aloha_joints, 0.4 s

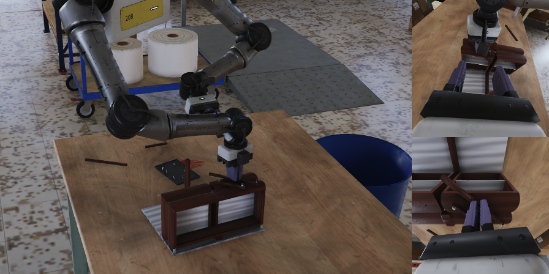R joints 42 18 -71 80 45 -83 76, 484 -67 179, 0 0 -100, 33 94 0, 6. L joints 43 32 -111 121 -41 -70 -85, 341 18 274, 80 -47 -36, -51 -86 0, 54. Torso joints 584. Base. Camera 1321 -1507 1174, -49 74 -46, 83 56 2
[0.751, 0.559, -1.935, 2.103, -0.714, -1.213, -1.476, 0.58, 0.728, 0.317, -1.243, 1.395, 0.792, -1.443, 1.332, 0.06, 0.584, 0.000, 0.000, 0.000]

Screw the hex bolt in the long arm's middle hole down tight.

[0.751, 0.559, -1.935, 2.103, -0.715, -1.214, -1.475, 0.58, 0.601, 0.263, -1.032, 1.396, 0.635, -1.539, 2.188, 0.00, 0.584, 0.000, 0.000, 0.000]
